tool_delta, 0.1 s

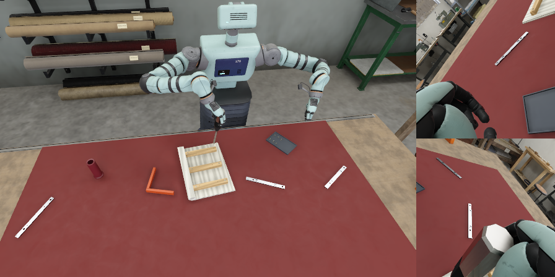R 56 724 754, 6 98 16, 65 9 -76, 23, tips 8 20 103, 19 59 106, 4 54 105. L 521 808 861, 0 100 0, 22 0 98, 2, tips 14 -28 91, 15 -51 92, 5 -36 63. Base. Camera 981, 1 75 66, 100 -1 0

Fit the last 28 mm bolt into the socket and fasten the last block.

R496491500492504514485t504518495i499483495m500495498 L500500500500500500501t500500500i500500500m500500500 B500500500
